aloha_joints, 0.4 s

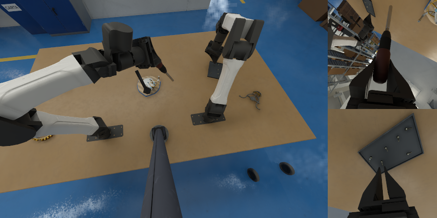R joints -18 37 73 69 90 -63, 440 -462 41, 0 0 -100, -71 70 0, 11. L joints 59 -19 114 17 102 33, 276 -33 259, 64 -66 -39, 50 74 -44, 34. Camera -103 -9 621, 38 -6 -92, -15 -99 0
[1.024, -0.323, 1.997, 0.304, 1.776, 0.582, 0.46, -0.307, 0.651, 1.278, 1.210, 1.570, -1.099, 0.14]

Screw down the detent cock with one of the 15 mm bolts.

[1.024, -0.323, 1.997, 0.304, 1.776, 0.582, 0.33, -0.303, 0.669, 1.326, 1.148, 1.570, -1.123, 0.14]
